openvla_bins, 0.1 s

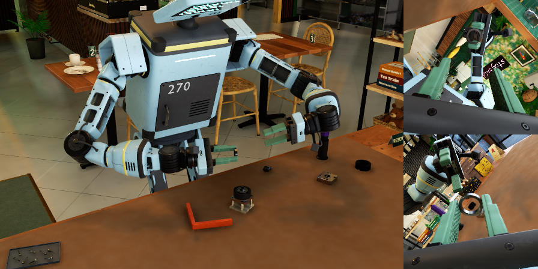R 103 62 1482, 99 -9 8, 11 85 -52, 31. L 218 10 1495, -95 31 2, -19 -54 -82, 56. Camera 870, -1 -91 -40

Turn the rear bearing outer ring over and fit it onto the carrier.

138 122 131 125 134 117 0 124 129 127 128 128 128 129
